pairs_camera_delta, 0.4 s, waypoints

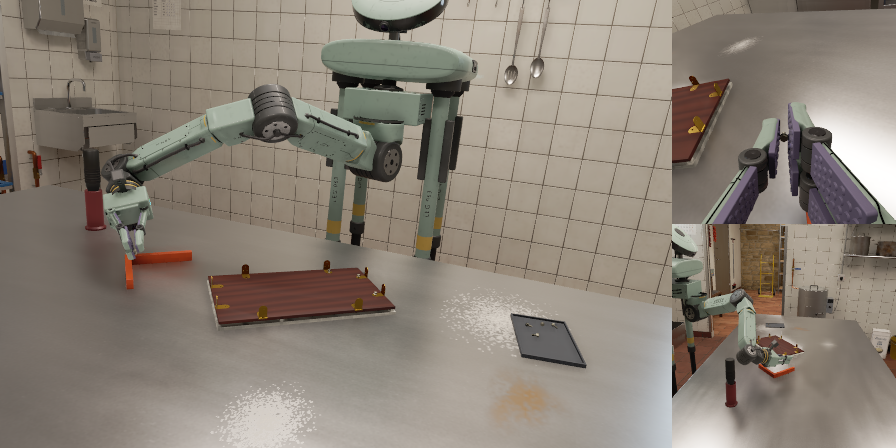R -377 38 924, 38 60 -71, -93 25 -29, 6. Base. Camera 403, 8 -95 -29

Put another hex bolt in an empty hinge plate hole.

position x=+42 y=-4 z=-24 rotation rx=+18.3 ry=+14.8 rz=-10.0 grip=-6 | base forward=+0 left=+0 turn_left=+0.0
